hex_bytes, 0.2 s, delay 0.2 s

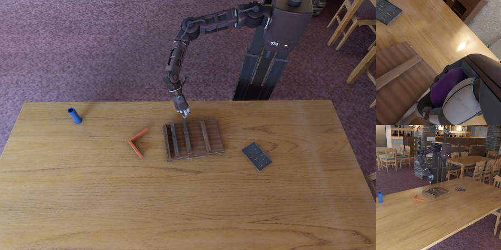R 4 1005 705, 12 99 5, 39 0 -92, 23, tips 13 21 104, 19 55 104, 6 57 104, -9 36 48, -18 35 43. Base. Camera 1180, 1 85 52, 100 -2 0

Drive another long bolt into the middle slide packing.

8088087D3820804744E7A7F880480C800800800800800800800800800800800800800800800
